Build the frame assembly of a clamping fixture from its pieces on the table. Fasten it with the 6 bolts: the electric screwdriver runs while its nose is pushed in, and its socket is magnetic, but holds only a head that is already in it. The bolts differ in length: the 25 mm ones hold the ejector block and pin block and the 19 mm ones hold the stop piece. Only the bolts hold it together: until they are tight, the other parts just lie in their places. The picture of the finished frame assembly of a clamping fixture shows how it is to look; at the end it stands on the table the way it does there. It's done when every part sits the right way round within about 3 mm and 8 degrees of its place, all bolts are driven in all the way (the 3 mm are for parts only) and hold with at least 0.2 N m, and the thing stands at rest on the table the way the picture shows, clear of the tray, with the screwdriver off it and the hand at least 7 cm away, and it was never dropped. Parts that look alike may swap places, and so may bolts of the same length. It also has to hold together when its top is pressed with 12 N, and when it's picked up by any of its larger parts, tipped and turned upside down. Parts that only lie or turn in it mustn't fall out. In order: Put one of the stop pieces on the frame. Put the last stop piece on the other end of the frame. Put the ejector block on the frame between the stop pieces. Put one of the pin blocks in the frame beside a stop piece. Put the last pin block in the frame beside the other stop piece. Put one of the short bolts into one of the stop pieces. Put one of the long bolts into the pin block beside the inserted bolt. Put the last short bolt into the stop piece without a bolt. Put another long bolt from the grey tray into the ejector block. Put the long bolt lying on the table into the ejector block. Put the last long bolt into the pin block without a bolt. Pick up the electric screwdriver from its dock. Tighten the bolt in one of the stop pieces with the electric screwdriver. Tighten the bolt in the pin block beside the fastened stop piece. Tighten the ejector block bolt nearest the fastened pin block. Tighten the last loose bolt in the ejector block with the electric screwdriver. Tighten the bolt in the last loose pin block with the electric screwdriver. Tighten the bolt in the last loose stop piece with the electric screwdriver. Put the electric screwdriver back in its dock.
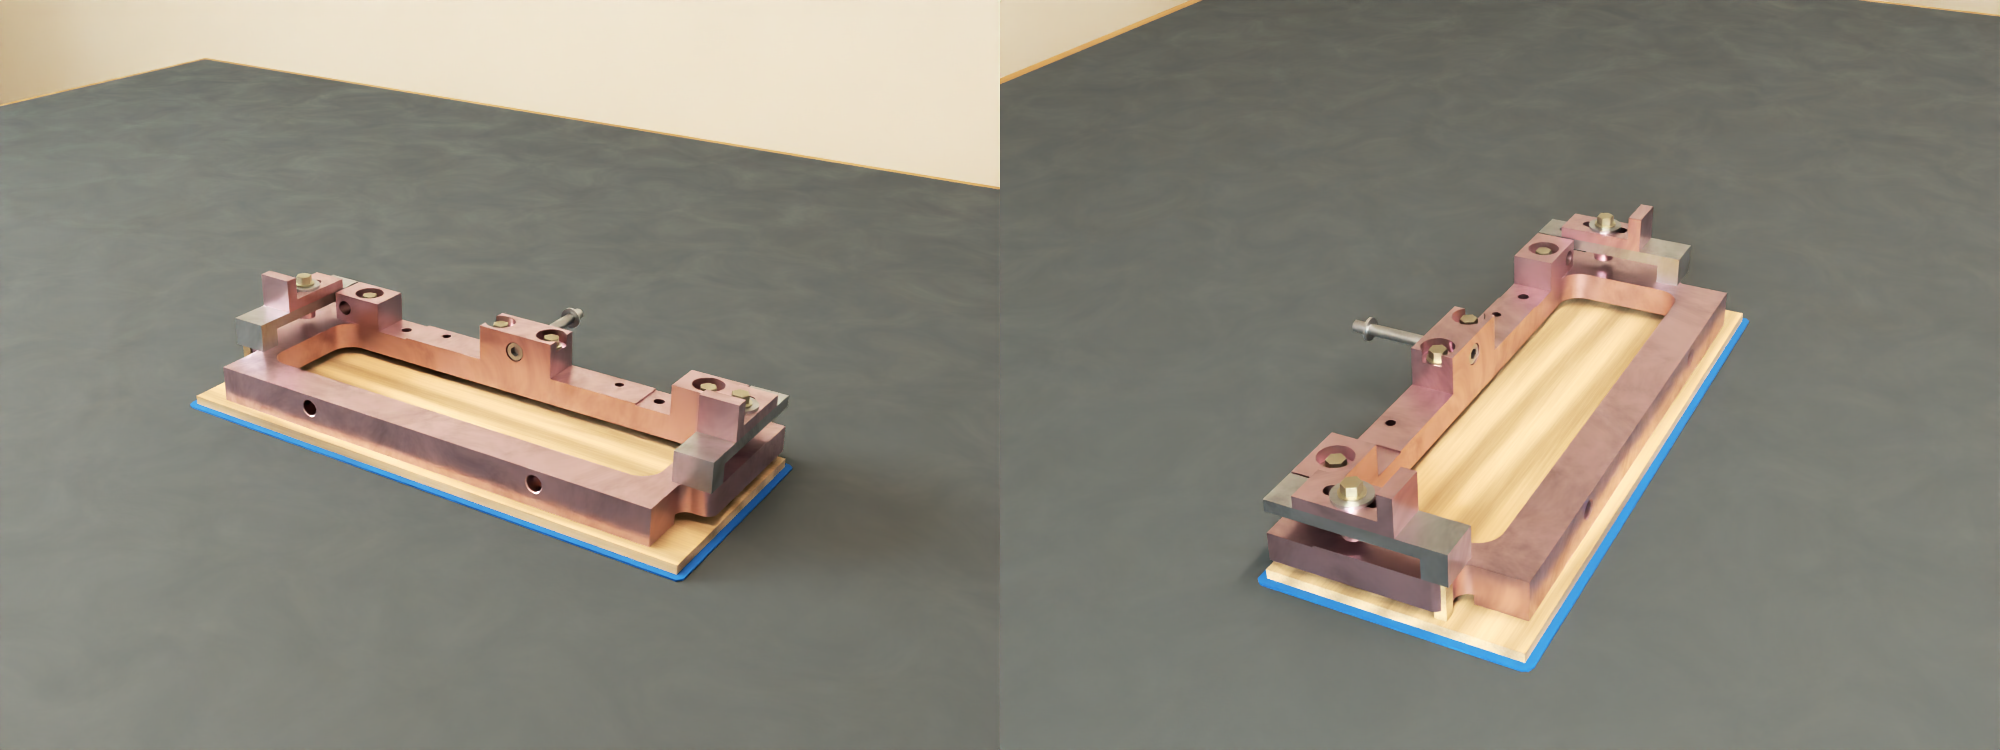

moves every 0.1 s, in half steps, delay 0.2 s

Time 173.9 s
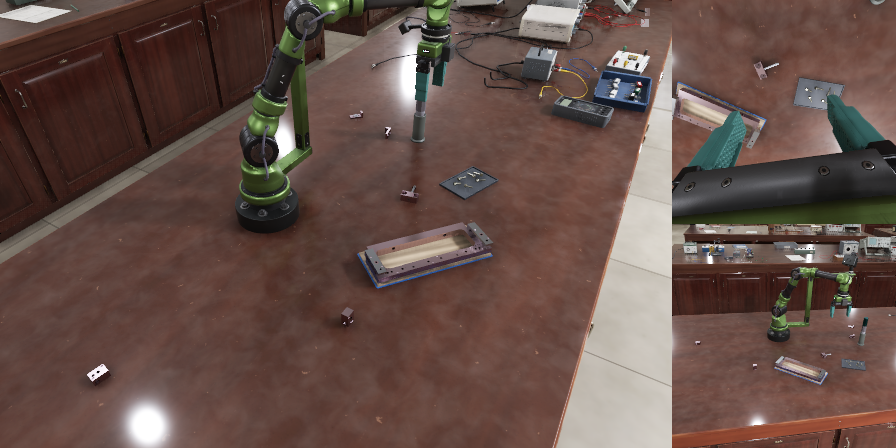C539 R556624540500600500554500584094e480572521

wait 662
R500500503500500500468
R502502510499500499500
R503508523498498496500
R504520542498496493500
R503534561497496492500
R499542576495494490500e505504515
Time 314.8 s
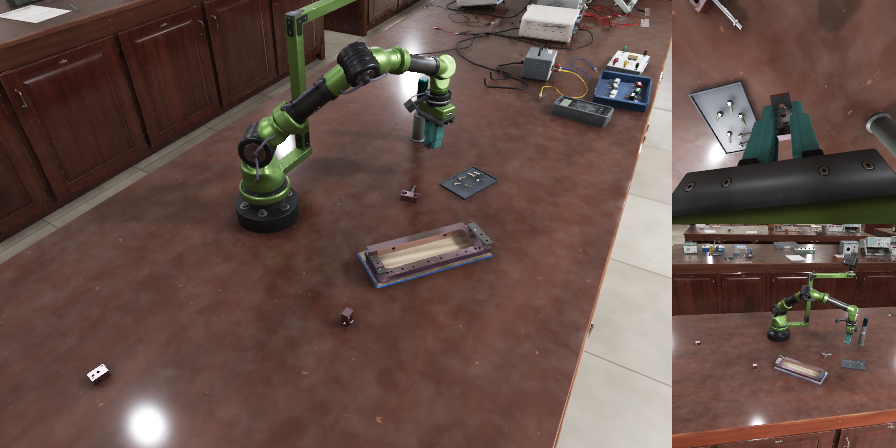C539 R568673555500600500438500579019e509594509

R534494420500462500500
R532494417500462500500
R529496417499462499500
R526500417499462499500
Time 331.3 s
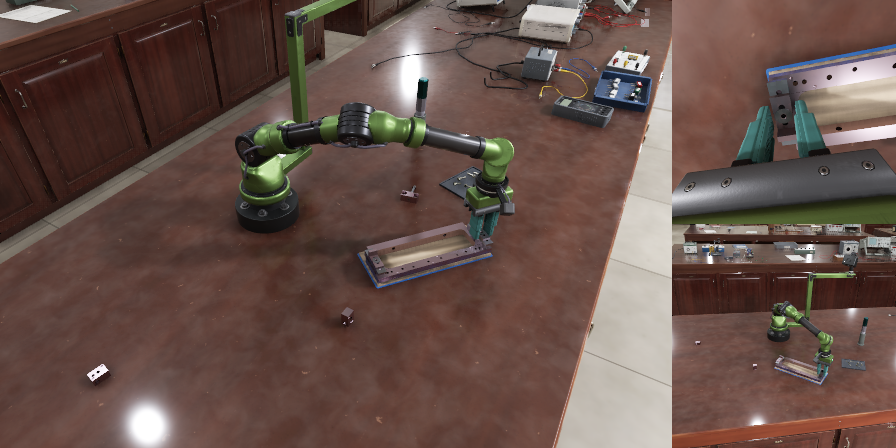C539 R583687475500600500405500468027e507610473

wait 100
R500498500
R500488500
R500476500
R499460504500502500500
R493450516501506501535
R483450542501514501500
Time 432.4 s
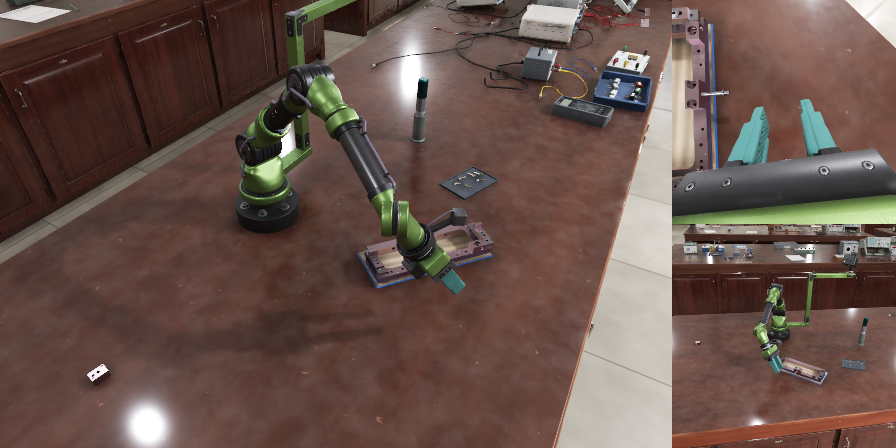C539 R549669415553584512540488409038e484588469

R418496436488496516500
R413498440489496514500
R410498437489496514500
R408500438488496516500
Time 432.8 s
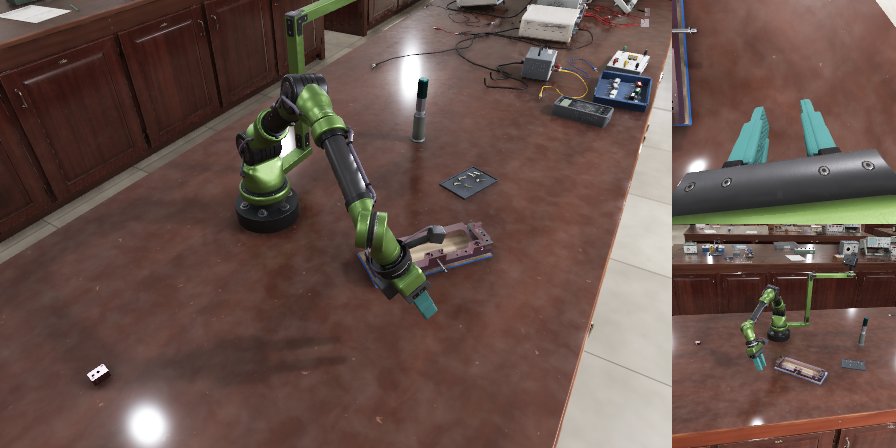C539 R531668399543590506544485411038e481590464

R405502440489496517500
R404504448489496517500
R400504452488496516500
R400502458489496514500
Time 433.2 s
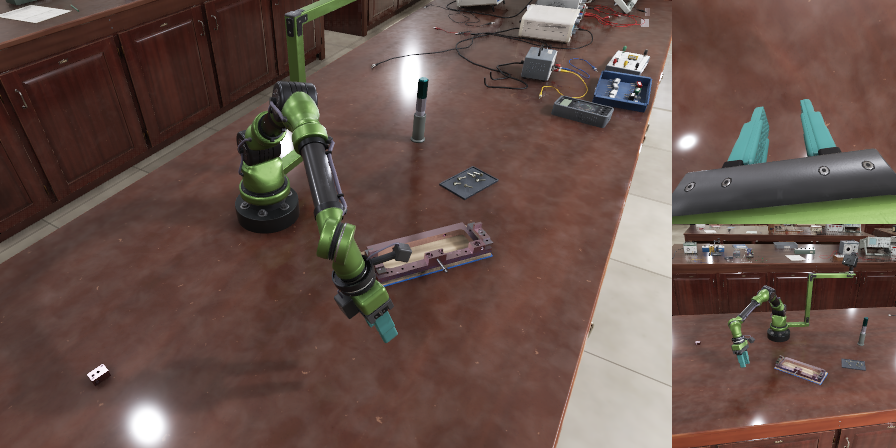C539 R514668388533594501548484414038e477592460

R400502460491496516500
R394502466489496517500
R387502471489496517500
R389502475492496517500
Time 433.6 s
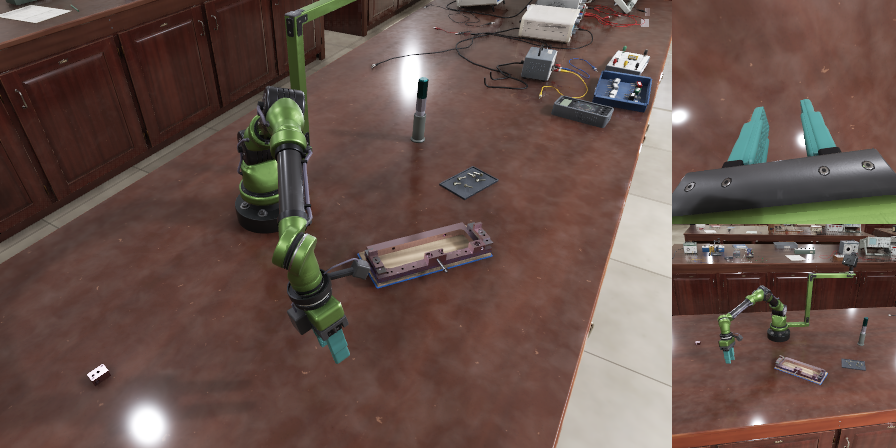C539 R492669378522597494553483417038e472593457

R393504479492496517500
R393506482489494517500
R393506485489496517500
R395506492492496517500
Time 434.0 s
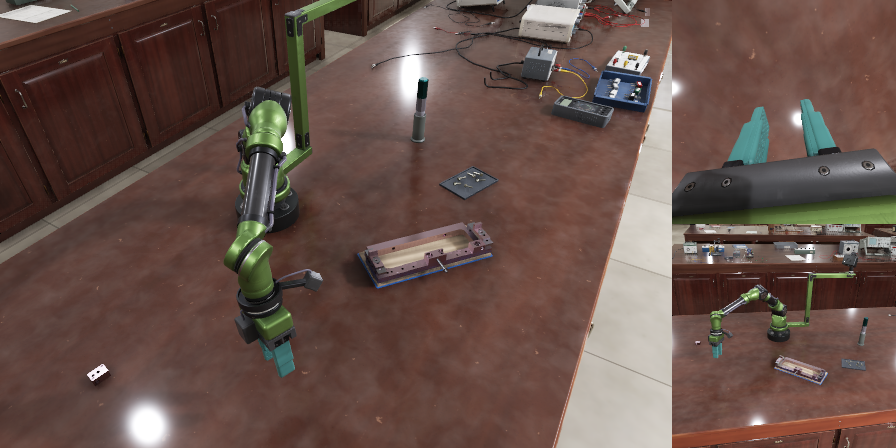C539 R465670372508599487558484420038e465592455

R395506497492496517500
R394508499492496517500
R395510500492496517500
R395510506492496517500
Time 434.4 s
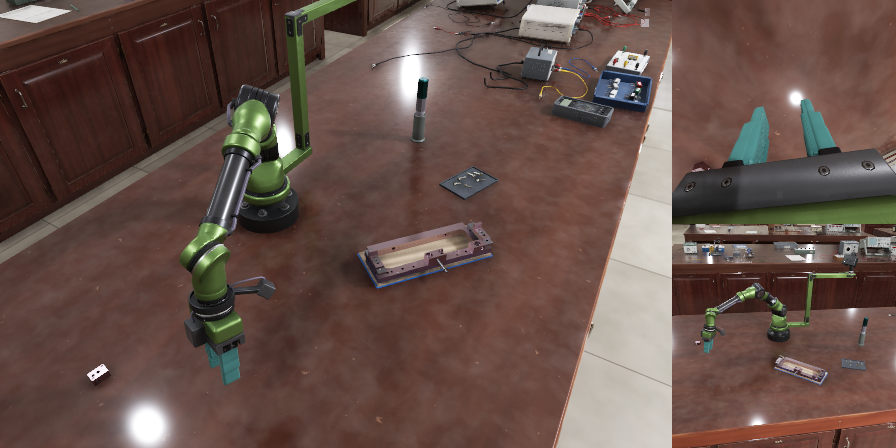C539 R442671371496598480563487423038e459591455

R391510513492496517500
R390510517492496517500
R392510522492496517500
R397512527492496517500
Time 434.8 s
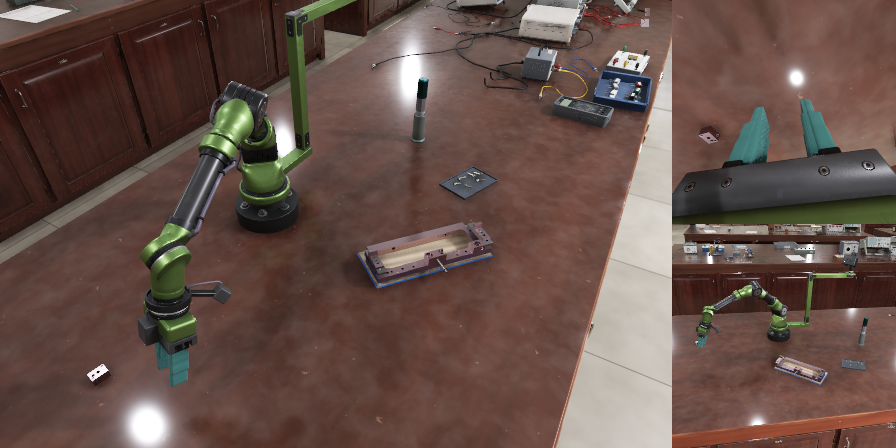C539 R418674373485595474567491426038e453590455

R403516532492496517500e476494505
R406522535493496516500e486500500
R409524535493496516500e489506495
R423524532495496514500e488508492
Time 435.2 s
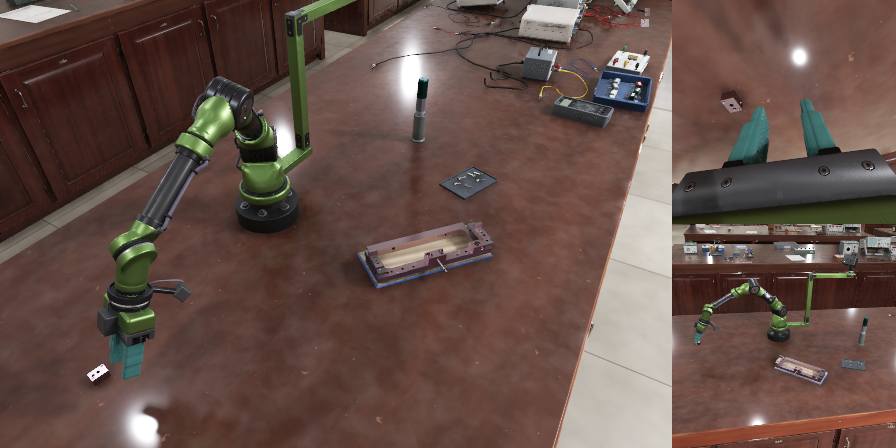C539 R399676378475592468570494428038e448589456

R441524527496498510500e491510492
R464522518499500507500
R482518508499500504500
R494510500
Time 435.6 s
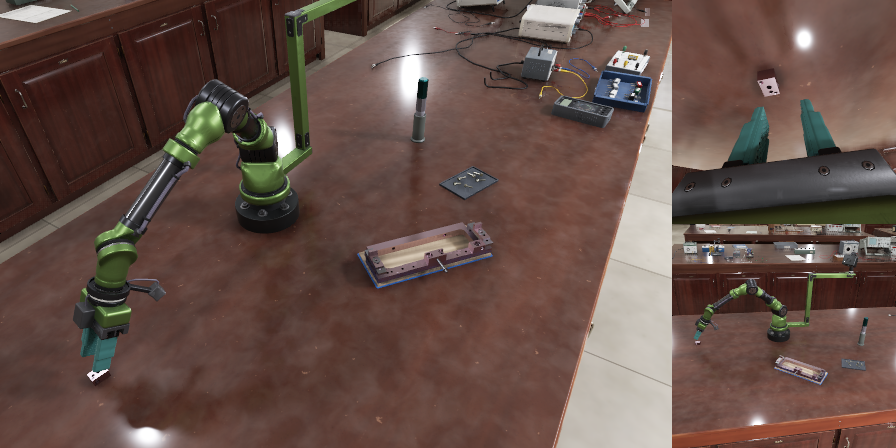C539 R381682385467587464572499430038e445591455

hold
R500500500
hold
hold
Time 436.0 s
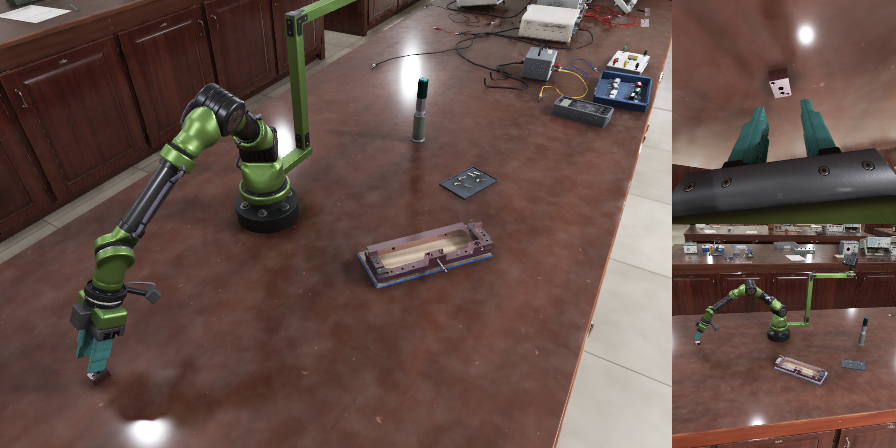C539 R380684386466587464572499431038e444591454

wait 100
R501506501e507506496
R501514501
R503526500e504514487
R501534499500498500500
R500536500e501520484
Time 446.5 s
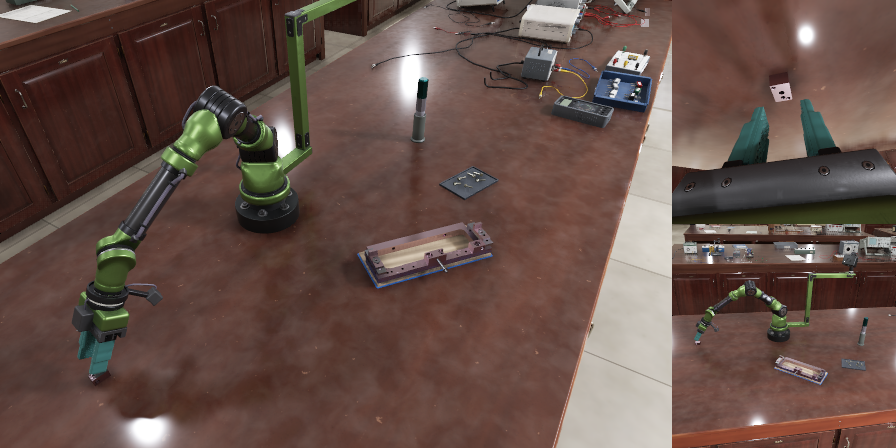C539 R380686386466587463572499430038e445592453

R499530501
R503522500
R503514500
hold
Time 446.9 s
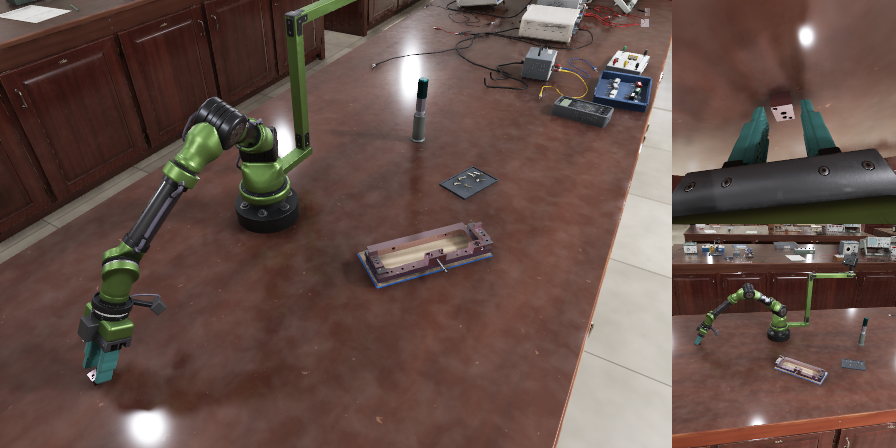C539 R380693386466587463572499431038e445596450

hold
R500500500500500500462
hold
hold
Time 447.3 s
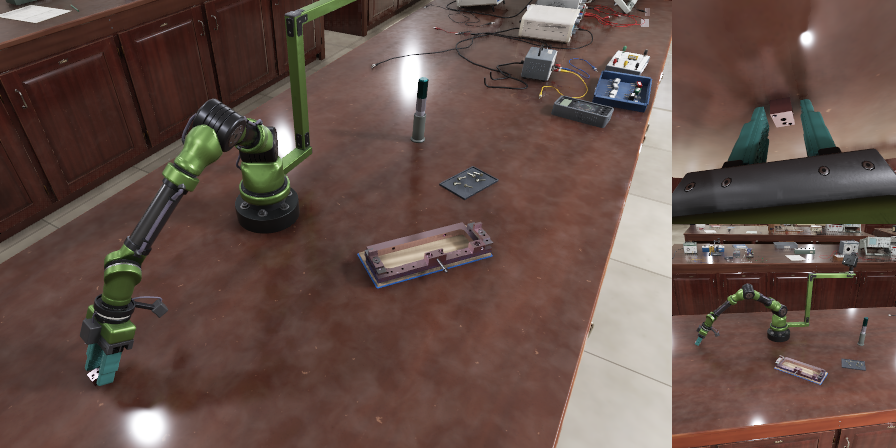C539 R381694386466587463572499431038e444597450

hold
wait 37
R500498500
R501490499
R506478500501498501500
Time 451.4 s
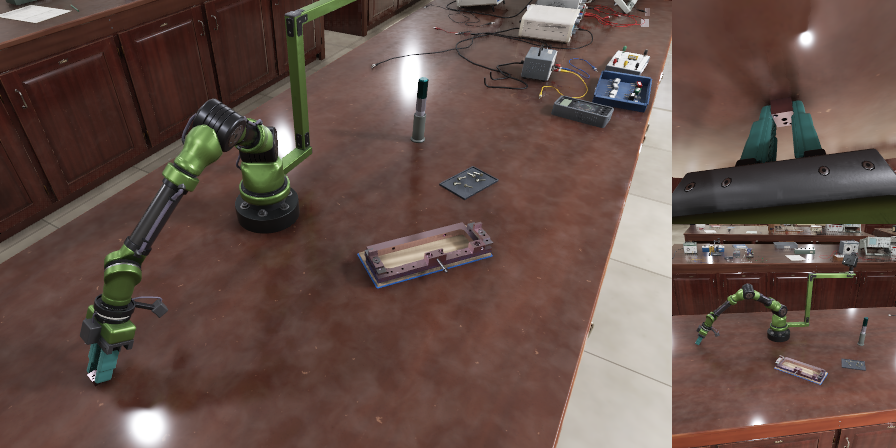C539 R381694386466587463572499431022e444597450

R521466498507494507500e544494503
R541458495512488511500
R561464491516482515500
R573474489520476519500
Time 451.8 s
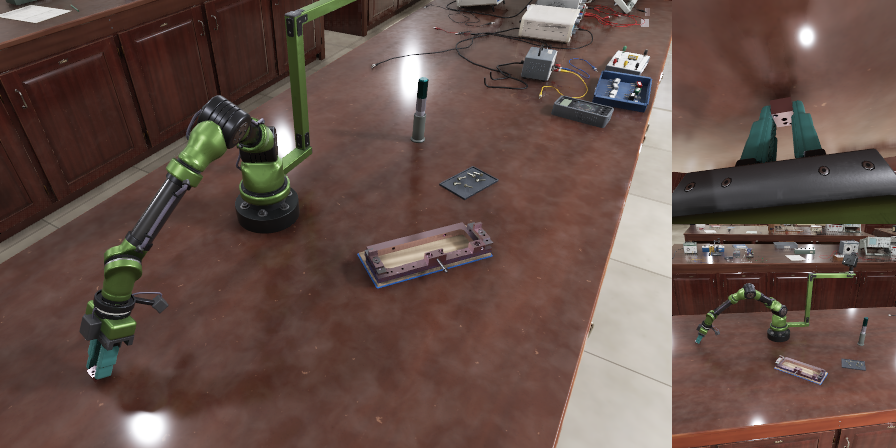C539 R383690386465587464574502433022e448595451

R580478491522476521500
R582478495522476521500
R582482498523476519500
R581484499525476518500
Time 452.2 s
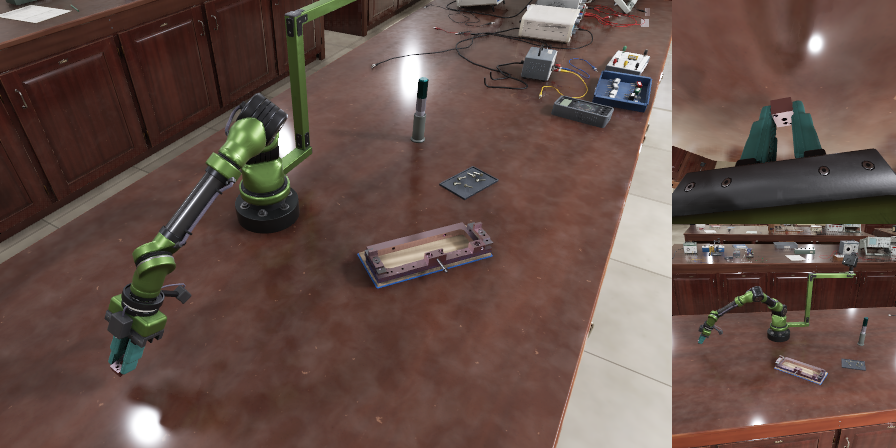C539 R398683384459586470582521447022e466596453

R582488500525476518500
R581492505525476518500e566522521
R575494511526478516500
R570494514526478516500
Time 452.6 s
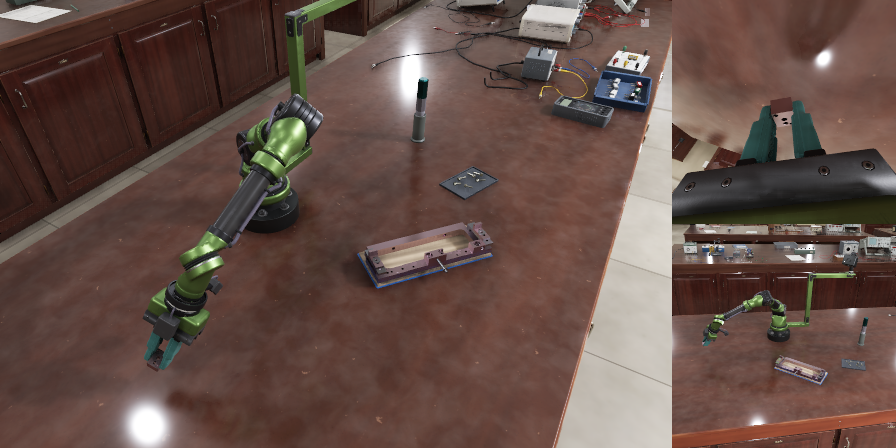C539 R418680384451584478586542471022e485600458

R568496515526478516500
R573498516527478515500
R574496518527478512500
R571494521527478512500
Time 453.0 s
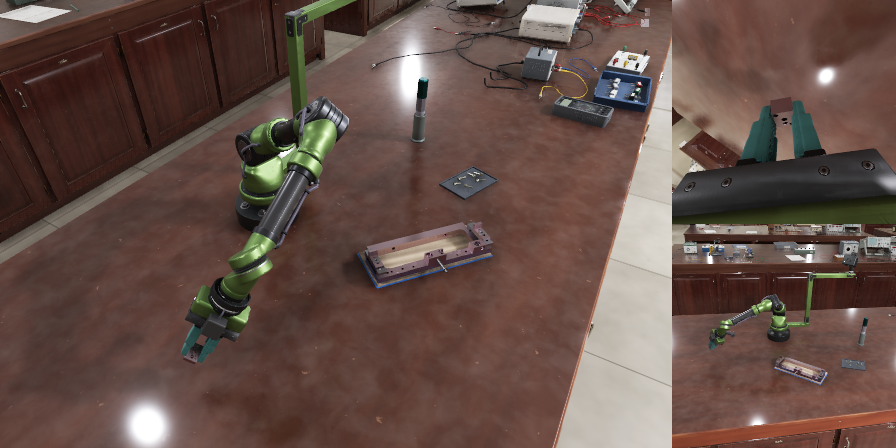C539 R433679387444581485583556495022e494603463

R570496522529478513500
R569500523529478513500
R569500526529478513500
R567498528530480512500
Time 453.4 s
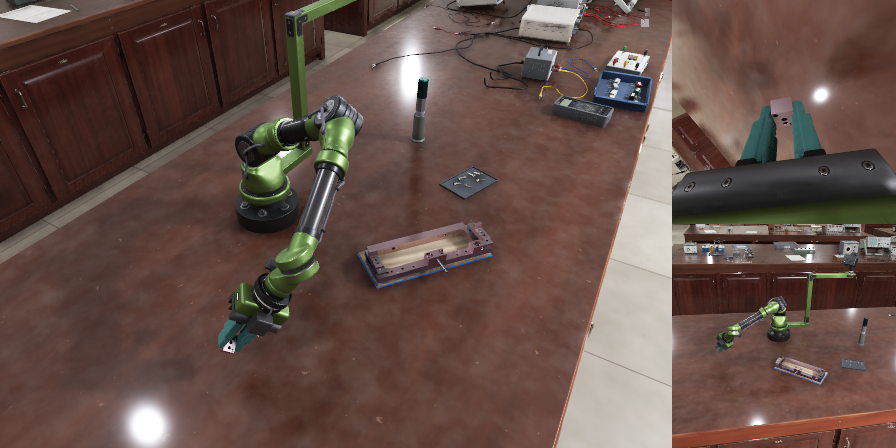C539 R447678391439579491577562518022e499604467

R563498532530480512500
R560498535531480510500
R561500538531480510500
R561502538530482509500
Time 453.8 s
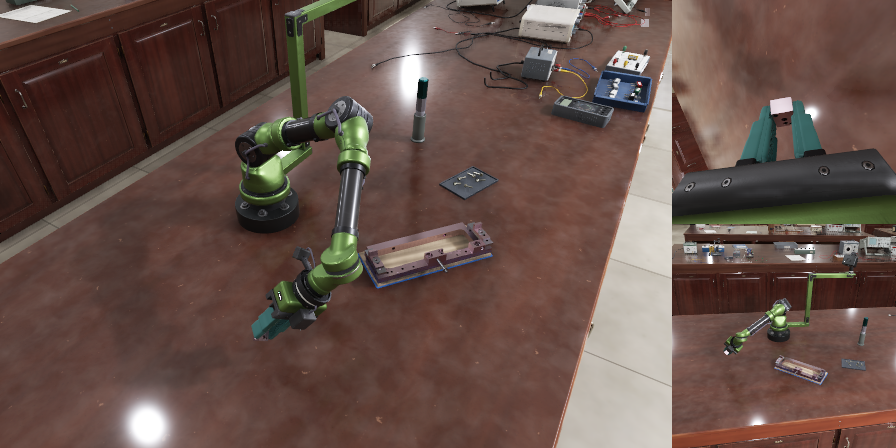C539 R463677398432573498564561546022e505607472

R561504538531482508500
R558506538533482509500
R552510541533482509500e520522514
R549512544533484509500
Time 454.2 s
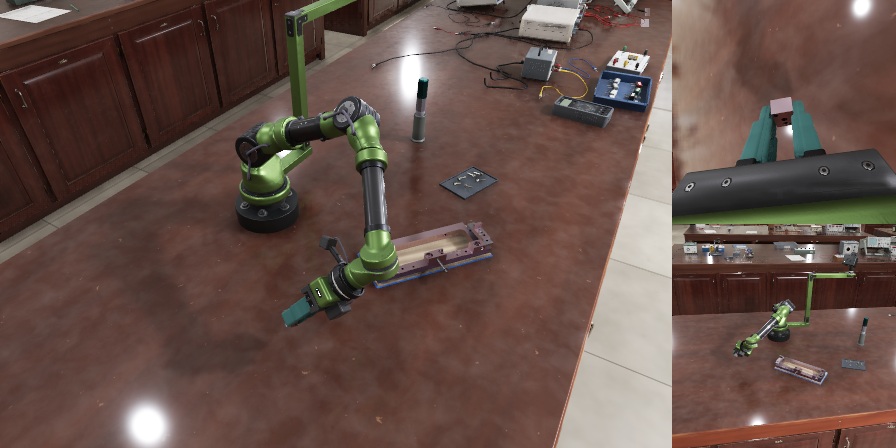C539 R476678406427568505552551568021e508609475

R548512545534484508500
R545512545534484508500
R544512544533484506500
R541514544534486505500
